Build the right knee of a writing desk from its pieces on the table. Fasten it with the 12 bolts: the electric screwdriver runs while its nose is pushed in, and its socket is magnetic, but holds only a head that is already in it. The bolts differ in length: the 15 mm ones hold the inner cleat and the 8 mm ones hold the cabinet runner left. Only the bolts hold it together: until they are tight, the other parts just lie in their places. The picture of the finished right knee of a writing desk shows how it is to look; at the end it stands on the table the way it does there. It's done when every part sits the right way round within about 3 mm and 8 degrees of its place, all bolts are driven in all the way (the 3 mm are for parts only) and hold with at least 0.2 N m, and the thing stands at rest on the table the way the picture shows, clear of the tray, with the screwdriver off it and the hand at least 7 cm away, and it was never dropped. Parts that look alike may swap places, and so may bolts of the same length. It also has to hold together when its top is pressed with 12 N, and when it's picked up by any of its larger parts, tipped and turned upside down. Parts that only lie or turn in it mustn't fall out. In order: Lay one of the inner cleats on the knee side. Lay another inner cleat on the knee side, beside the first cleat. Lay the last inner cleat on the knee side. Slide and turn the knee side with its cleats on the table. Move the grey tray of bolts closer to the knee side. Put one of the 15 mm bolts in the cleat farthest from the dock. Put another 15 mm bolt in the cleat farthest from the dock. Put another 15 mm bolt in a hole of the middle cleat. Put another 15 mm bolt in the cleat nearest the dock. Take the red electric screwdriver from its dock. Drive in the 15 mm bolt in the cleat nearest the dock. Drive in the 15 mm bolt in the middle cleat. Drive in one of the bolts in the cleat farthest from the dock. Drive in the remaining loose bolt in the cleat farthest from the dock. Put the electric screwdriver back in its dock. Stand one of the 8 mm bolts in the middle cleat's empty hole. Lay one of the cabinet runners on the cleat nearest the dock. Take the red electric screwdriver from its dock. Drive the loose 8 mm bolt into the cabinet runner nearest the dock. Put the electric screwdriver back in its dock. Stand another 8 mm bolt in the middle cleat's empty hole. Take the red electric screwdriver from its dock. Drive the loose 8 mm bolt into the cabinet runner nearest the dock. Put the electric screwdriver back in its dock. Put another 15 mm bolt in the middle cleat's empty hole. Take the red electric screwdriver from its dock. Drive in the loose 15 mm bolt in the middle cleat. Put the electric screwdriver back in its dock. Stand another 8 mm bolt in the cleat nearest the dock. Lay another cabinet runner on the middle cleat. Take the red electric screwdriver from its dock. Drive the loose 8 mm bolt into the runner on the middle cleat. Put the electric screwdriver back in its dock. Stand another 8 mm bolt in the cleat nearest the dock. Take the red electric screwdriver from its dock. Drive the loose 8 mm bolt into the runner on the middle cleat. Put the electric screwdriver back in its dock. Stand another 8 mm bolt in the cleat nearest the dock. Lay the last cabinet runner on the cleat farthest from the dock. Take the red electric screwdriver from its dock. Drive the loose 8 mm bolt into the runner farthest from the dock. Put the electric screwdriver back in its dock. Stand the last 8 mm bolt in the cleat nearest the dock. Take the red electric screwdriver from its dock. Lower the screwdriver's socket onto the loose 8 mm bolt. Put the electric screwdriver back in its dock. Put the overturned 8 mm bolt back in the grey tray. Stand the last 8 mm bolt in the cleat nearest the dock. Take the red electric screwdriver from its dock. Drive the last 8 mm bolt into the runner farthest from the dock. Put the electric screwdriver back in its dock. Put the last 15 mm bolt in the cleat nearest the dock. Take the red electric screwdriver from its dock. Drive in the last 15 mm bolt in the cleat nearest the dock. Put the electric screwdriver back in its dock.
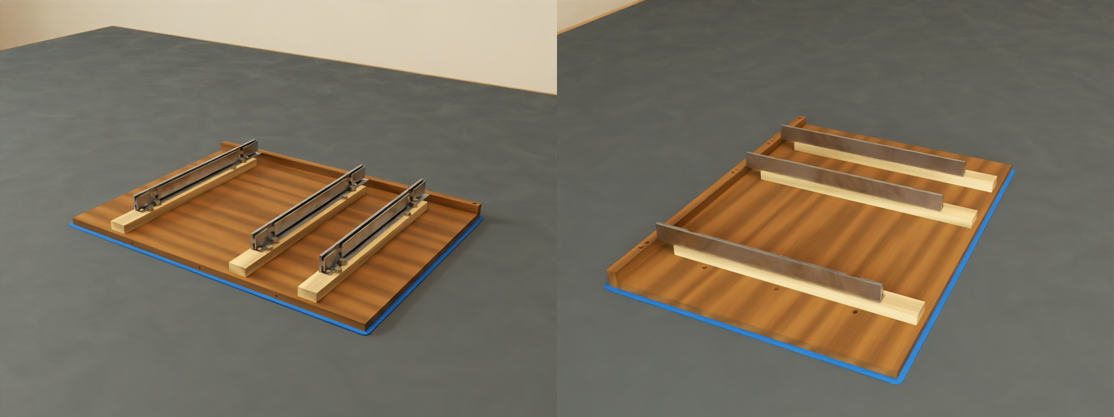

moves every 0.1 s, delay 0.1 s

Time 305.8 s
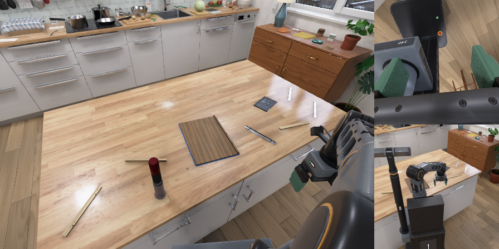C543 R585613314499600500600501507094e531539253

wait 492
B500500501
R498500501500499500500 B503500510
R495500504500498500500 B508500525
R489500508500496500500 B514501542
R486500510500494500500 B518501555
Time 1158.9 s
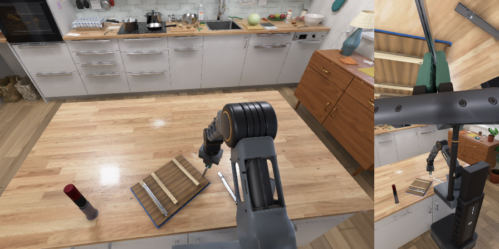C543 R526683377500600501589501454004e532567324

R500500500 B500500500
hold
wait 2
R499499499
R493499495500499500500
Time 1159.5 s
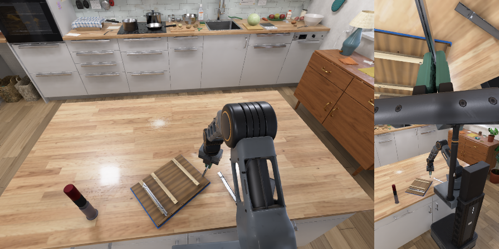C543 R526683377500600501589500454004e532568324

R484500489500495500500
R476502481500485500500
R471503477500476500500
R470502476500471500500
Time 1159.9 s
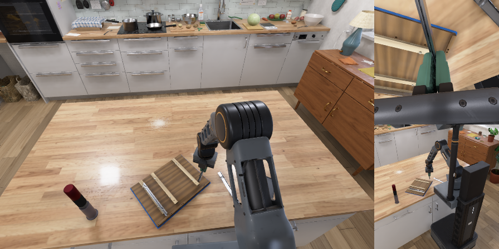C543 R518683371500600501595500468004e529566322

R471502478500469500500
R473503479499468500500
R473503480499468500500
R473503480500468500500
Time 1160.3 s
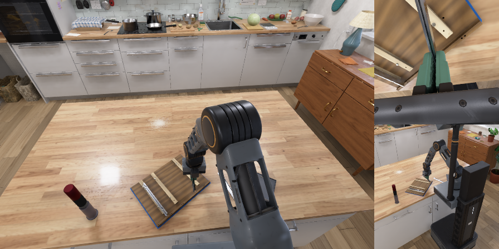C543 R506685362500600500599500515004e521564318

R473503479500468500500
R472502478500471500500
R471501478499475500500
R478501484499484500500
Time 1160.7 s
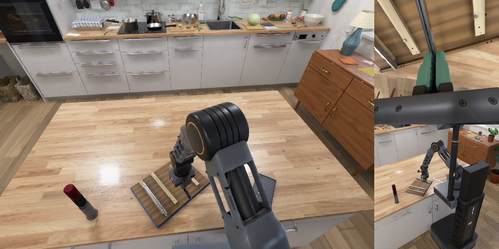C543 R493686352500600500582500558004e514563314

R487501490500493501500
R494501495
hold
hold
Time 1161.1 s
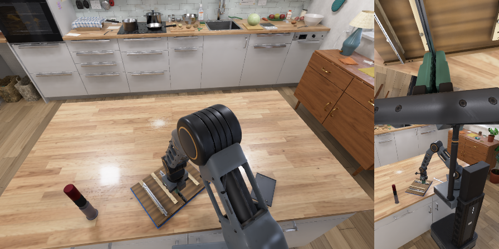C543 R488686348499600500575500566004e510563312

hold
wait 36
R498502501
R494508503
R489515505
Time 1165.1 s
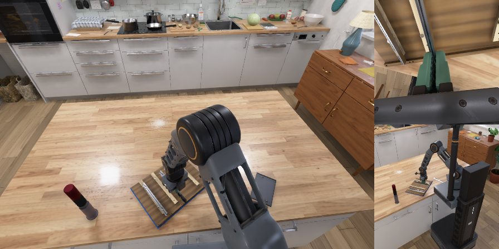C543 R487687349499600500575501566004e510564312

R483520507499500500500
R483521507
R488519505
R493515502
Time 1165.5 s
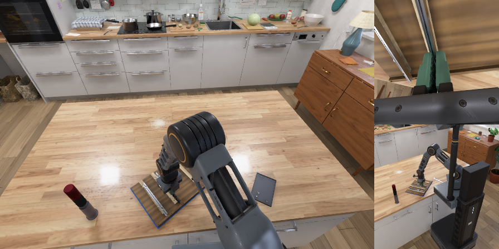C543 R481696351500600499575501566004e505571317

R497511500
R499507499
hold
R500500500
